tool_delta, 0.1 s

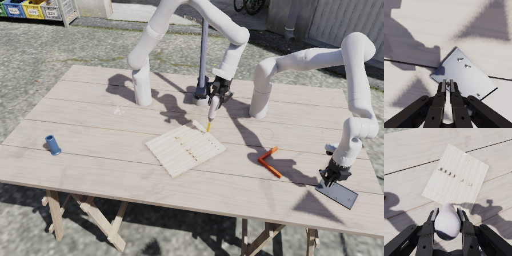R 109 793 1029, -29 92 -25, -86 -14 49, 35. L 579 961 709, 0 100 0, 100 0 1, 6. Camera 1017, 0 68 73, 100 0 0

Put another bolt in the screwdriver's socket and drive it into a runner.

R523485504508489531490 L500500500500500500494
